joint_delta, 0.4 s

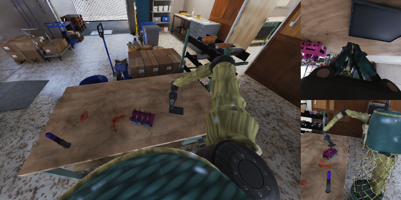R joints 100 53 27 76 -30 -80 -144, 592 -514 831, -58 47 -67, -70 -71 10, 6. Torso joints 772. Base. Head -27 47. Camera 121 -39 1621, 61 -31 -73, -45 -89 0

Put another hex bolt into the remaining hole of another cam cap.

R654412394640411535758498
